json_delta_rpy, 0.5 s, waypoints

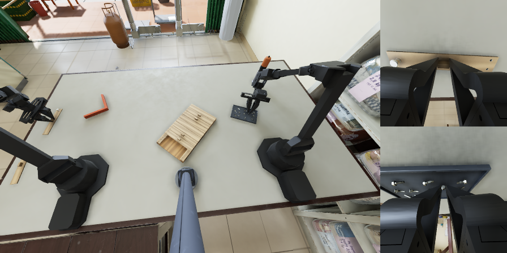R 335 -400 17, -55 22 -80, -37 -93 0, 6. L 395 742 17, 0 0 -100, -100 8 0, 17. Head -6 60. Camera -94 -7 652, 50 -5 -87, -10 -100 0

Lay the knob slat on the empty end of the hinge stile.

{"right": {"position": {"x": 0.1, "y": -0.1, "z": 0.0}, "rotation": {"roll": 0.0, "pitch": 0.1, "yaw": 0.1}, "grip": 0.03}, "left": {"position": {"x": -15.5, "y": -42.7, "z": 46.7}, "rotation": {"roll": 0.0, "pitch": -0.1, "yaw": -4.3}, "grip": 0.18}}
